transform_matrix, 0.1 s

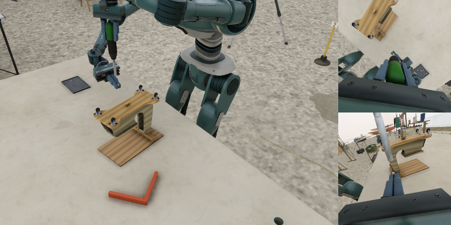R 416 -70 142, 1 96 -27, 100 -1 0, 2. L 423 -59 365, 10 5 -99, 59 -81 2, 34. Base. Camera 899 927 800, -49 -64 -60, -79 61 0
right matrix: 0.001 1.000 0.013 0.416 0.273 -0.013 0.962 -0.070 0.962 0.003 -0.273 0.142; gripper: 0.002
left matrix: 0.804 0.586 0.103 0.423 0.584 -0.810 0.052 -0.059 0.114 0.018 -0.993 0.365; gripper: 0.034
base: 0.000 0.000 0.000

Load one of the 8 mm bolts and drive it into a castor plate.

right matrix: 0.002 1.000 0.013 0.416 0.273 -0.013 0.962 -0.069 0.962 0.002 -0.273 0.142; gripper: 0.000
left matrix: 0.818 0.564 0.116 0.425 0.559 -0.826 0.075 -0.058 0.138 0.004 -0.990 0.363; gripper: 0.000
